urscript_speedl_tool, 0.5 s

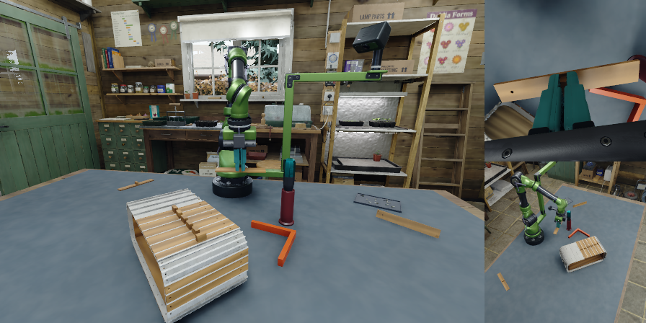R -6 196 671, 1 98 18, 100 -1 -4, 7. Camera 366, 0 26 97, 100 0 0

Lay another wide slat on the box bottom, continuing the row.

speedl(in_tool([-0.117, -0.131, -0.028, -0.22, 0.03, 1.17]), a=5)
rq_move(255)
